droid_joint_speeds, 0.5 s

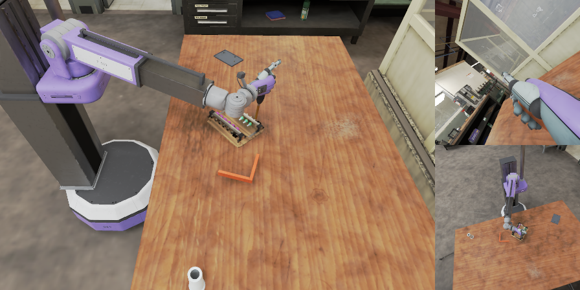R joints 23 83 231 92 -77 -6, 810 -80 1031, 0 100 0, 100 0 -1, 0, tips 65 95 80, 22 30 65, 5 29 67, -11 29 68, -28 37 72. Torso joints 598. Base. Camera 653 -1021 1655, -1 66 -75, 100 2 0

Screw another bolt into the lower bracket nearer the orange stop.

[0.06, -0.04, 0.021, 0.04, -0.10, -0.10, 1.00, 0.000, 0.000, 0.000, 0.000, 0.000, 0.000, 0.000, 0.000, 0.000, 0.000, 0.000, 0.000, 0.000, 0.000, 0.000, 0.000, 0.000, 0.000, 0.000]
